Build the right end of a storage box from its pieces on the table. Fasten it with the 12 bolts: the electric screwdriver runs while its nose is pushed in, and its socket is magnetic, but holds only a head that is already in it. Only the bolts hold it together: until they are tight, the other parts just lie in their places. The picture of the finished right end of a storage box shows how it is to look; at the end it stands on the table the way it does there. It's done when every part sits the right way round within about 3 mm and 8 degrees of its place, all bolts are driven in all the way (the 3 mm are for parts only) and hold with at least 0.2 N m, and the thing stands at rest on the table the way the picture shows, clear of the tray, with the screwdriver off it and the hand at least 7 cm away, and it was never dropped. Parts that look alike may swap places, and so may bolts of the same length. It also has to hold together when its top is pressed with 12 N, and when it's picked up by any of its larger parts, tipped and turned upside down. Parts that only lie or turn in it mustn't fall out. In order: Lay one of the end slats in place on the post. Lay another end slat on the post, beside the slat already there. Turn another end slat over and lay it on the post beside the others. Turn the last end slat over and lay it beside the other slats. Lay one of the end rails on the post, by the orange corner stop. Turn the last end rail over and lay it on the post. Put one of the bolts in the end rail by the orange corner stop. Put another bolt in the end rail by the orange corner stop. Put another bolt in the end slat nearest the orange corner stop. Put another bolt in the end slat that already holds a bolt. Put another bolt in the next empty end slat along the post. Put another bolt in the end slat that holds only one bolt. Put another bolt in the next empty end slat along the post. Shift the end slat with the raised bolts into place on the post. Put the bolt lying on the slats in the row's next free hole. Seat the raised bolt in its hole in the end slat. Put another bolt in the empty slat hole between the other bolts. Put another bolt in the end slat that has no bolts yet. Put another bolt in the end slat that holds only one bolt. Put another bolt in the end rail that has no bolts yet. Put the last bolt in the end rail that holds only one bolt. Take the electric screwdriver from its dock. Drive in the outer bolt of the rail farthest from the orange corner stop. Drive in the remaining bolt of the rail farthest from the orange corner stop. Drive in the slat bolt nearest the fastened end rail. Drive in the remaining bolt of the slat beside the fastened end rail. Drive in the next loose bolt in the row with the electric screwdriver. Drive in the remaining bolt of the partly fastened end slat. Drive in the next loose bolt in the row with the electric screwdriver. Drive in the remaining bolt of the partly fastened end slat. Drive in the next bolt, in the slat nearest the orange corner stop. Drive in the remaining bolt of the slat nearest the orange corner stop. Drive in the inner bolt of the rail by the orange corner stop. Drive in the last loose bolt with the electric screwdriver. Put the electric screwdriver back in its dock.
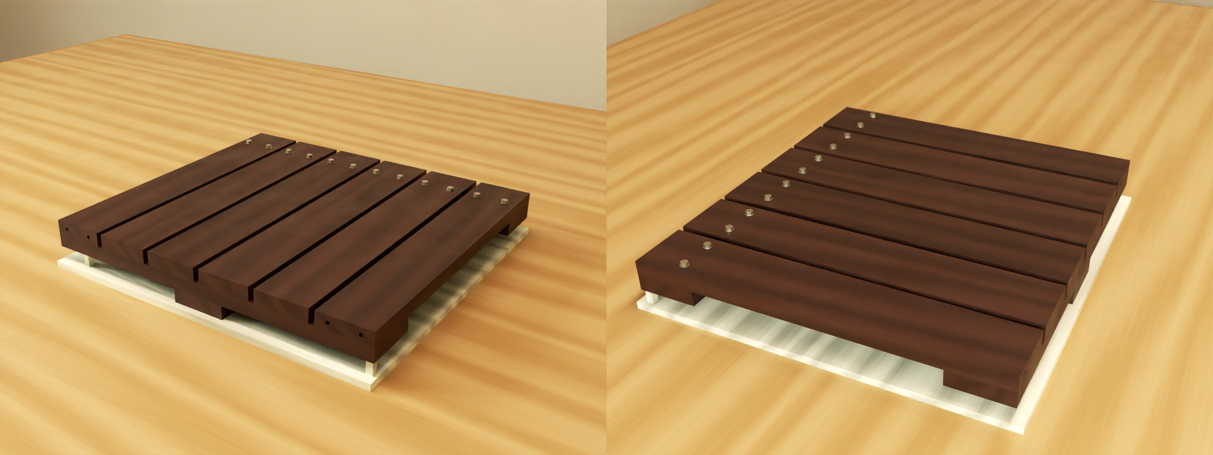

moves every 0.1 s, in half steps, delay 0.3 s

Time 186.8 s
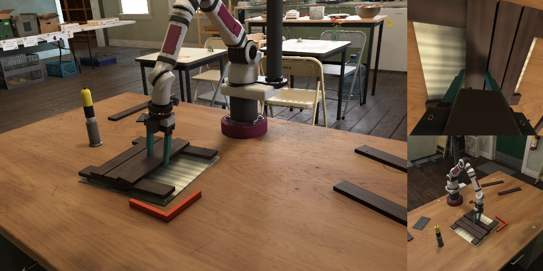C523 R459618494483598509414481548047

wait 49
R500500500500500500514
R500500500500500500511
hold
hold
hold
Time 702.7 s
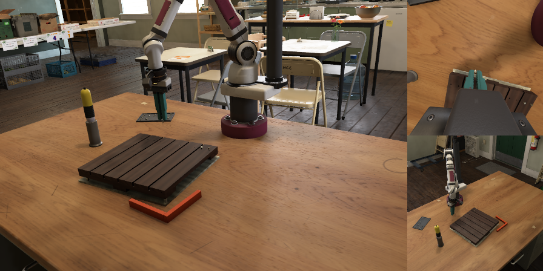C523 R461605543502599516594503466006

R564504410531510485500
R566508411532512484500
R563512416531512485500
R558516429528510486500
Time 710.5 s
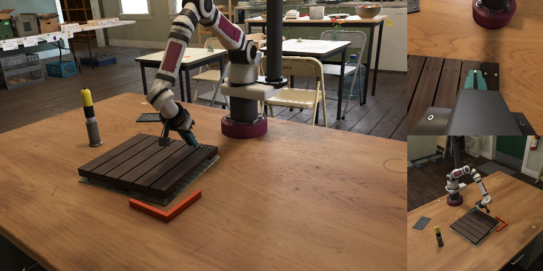C523 R486614509525579557589505455006

R498500499
hold
R499502502
hold
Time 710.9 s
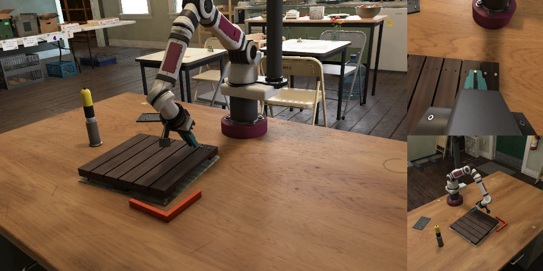C523 R485614509525578557589505455006

hold
R500500500
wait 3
R500502500
R502504501500500500515
R502504501500500500507
hold
hold
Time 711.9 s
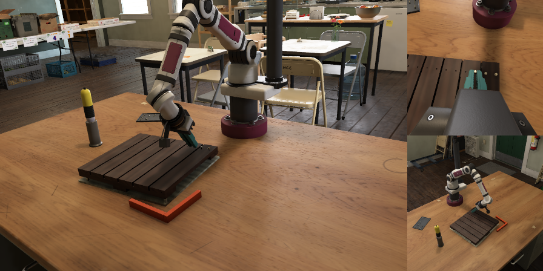C523 R485615509525579557589505455006

hold
hold
hold
hold
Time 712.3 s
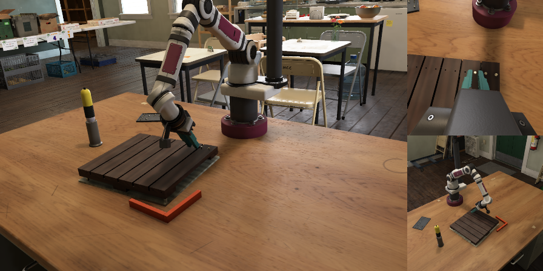C523 R486615509525578557589505455013

hold
hold
hold
hold
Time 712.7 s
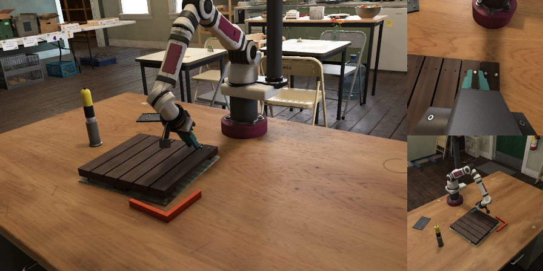C523 R486615509525578557589505455013

hold
hold
hold
hold
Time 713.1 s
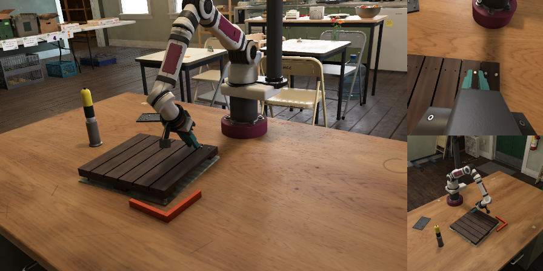C523 R486615509525579557589505455013

hold
hold
hold
hold
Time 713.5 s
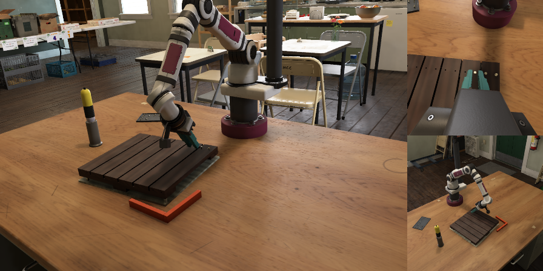C523 R486615509525579557589505455013

hold
hold
hold
hold
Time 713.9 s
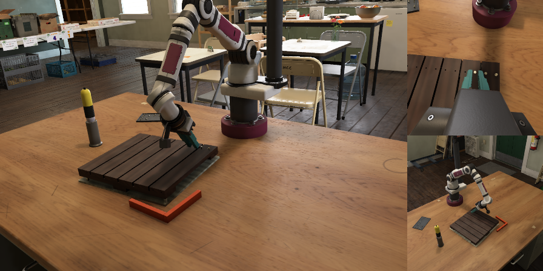C523 R486615509525579557589505455013

hold
hold
hold
hold
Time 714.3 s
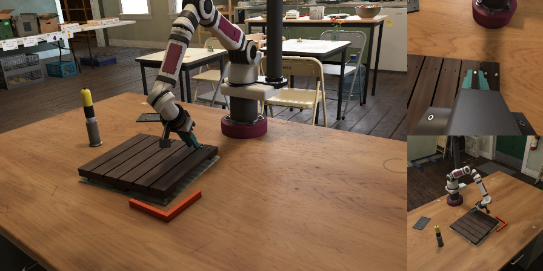C523 R486615509525579557589505455013

hold
hold
hold
hold
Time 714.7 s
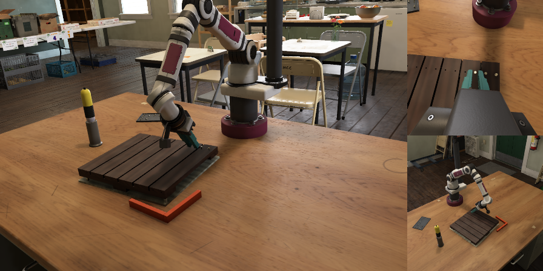C523 R486615509525578557589505455013

hold
hold
hold
hold
